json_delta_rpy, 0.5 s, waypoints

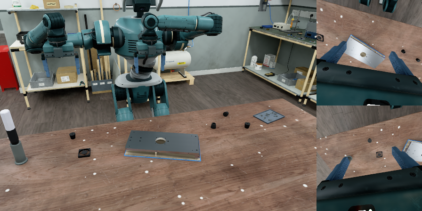R 318 -405 313, 0 0 -100, 0 100 0, 110. L 351 -32 305, 0 0 -100, 0 100 0, 110. Base. Camera 1342 -291 656, -85 26 -47, 29 96 1

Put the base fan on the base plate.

{"right": {"position": {"x": 0.1, "y": -0.5, "z": -0.4}}, "left": {"position": {"x": 0.2, "y": -0.5, "z": -0.1}}, "base": {"forward": 27.3, "left": -65.9, "turn_left": 0.0}}
